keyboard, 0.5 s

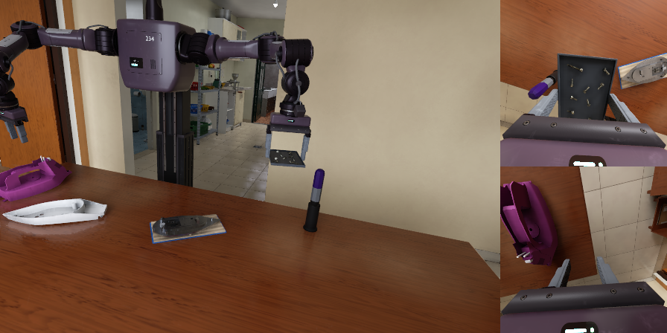R -874 319 1062, -2 98 21, -92 -10 38, 50. L 125 229 805, 0 100 1, -100 0 -1, 96. Base. Camera 493, 3 32 95, 100 -8 0

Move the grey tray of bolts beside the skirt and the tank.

L> a87 f27 w26 x10
